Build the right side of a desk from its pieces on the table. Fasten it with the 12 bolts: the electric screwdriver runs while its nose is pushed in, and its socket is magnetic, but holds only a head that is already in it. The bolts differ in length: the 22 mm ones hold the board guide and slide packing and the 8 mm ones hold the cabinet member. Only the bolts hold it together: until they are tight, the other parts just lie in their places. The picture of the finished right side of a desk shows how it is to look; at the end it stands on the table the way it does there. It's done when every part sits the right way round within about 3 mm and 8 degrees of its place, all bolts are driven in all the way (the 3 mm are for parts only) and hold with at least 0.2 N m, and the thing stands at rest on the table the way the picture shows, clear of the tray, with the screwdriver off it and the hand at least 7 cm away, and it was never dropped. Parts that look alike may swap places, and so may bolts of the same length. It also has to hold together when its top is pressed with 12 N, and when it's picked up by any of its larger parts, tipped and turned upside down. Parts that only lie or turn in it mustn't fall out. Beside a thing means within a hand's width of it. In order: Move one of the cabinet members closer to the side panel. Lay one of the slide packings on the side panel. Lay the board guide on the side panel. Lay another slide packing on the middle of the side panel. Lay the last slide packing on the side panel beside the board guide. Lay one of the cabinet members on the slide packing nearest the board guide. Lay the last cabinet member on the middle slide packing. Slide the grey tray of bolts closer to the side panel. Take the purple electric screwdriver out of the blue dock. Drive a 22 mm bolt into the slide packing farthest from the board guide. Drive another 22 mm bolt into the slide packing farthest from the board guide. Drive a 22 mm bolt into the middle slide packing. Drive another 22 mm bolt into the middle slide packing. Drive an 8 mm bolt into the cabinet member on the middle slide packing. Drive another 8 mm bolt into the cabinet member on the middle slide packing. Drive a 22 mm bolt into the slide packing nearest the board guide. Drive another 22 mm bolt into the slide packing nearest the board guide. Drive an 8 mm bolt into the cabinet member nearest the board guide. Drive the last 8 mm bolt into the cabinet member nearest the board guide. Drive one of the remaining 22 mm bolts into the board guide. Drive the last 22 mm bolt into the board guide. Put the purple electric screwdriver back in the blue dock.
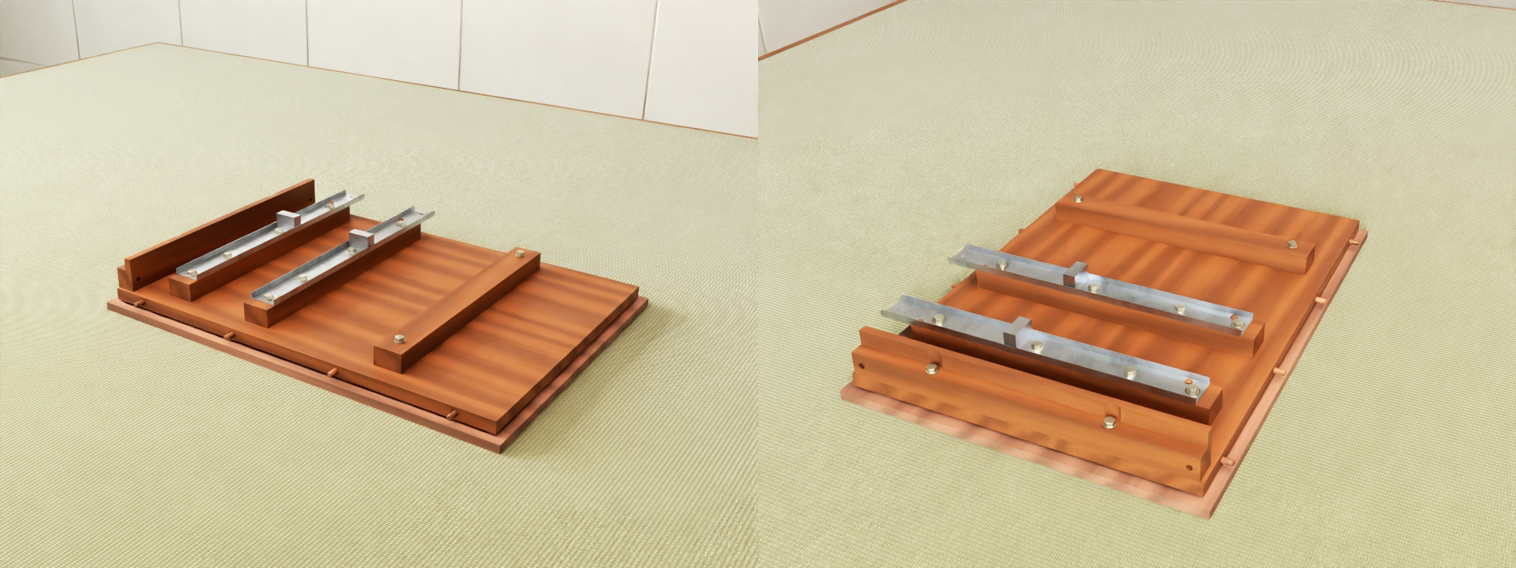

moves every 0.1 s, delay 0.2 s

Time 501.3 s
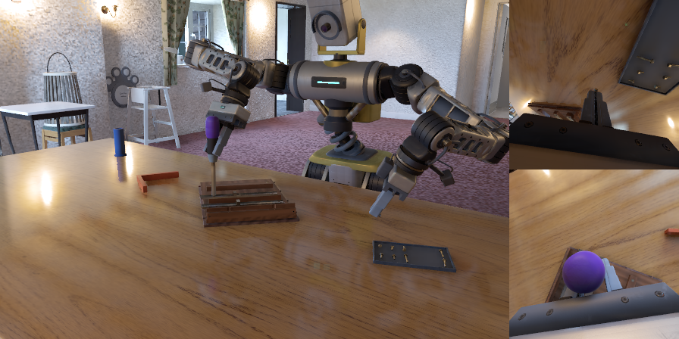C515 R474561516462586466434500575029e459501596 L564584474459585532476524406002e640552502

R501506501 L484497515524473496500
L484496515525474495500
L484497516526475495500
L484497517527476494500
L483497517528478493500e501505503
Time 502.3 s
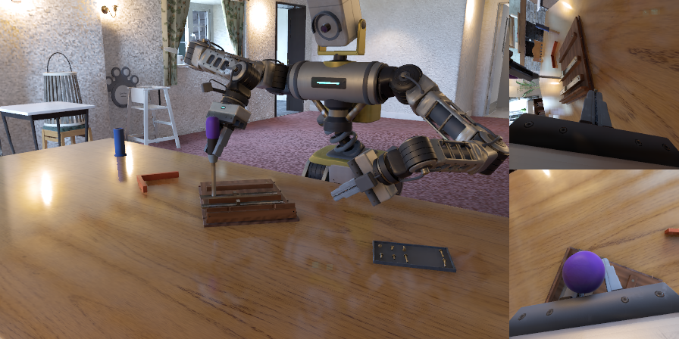C515 R474561516461586466434500575029e459501596 L546580492433554552554582485002e641560507

L484499519532485490500
L484499519532487490500
R500506500 L484498519532488489500
L484497520533490489500
L485497521533491489500
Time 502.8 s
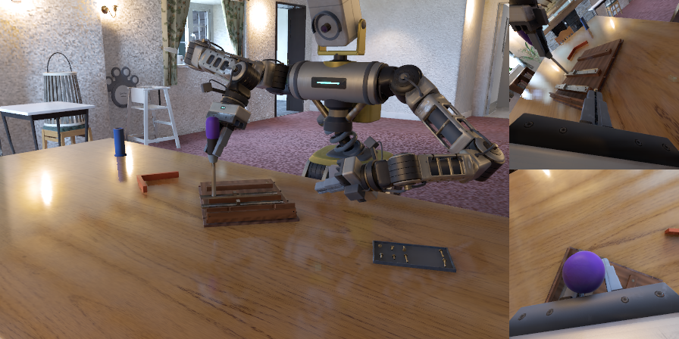C515 R474561516462586466434500575029e459502596 L538579503425533558564561547002e639565510

L486497520532493489500
R500506500 L487496518529494491500
L489496514522496493500
L493496509515497495500
L496497504508499497500
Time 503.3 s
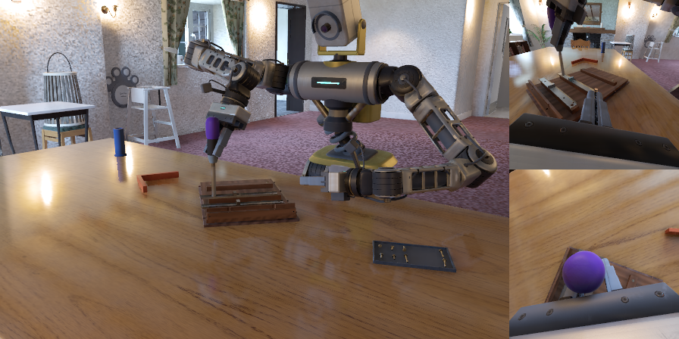C515 R474562516462586466434500575029e459502596 L530577514421512560562511578002e637570513

R499506500 L499498501503500499500
L500499500
R500506501
hold
hold
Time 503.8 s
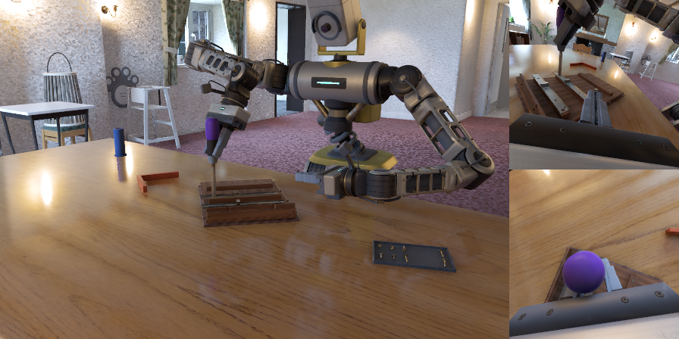C515 R474562516462586466434500575029e459502596 L529575516421508560561500580002e637570513

hold
hold
R500506501
hold
hold
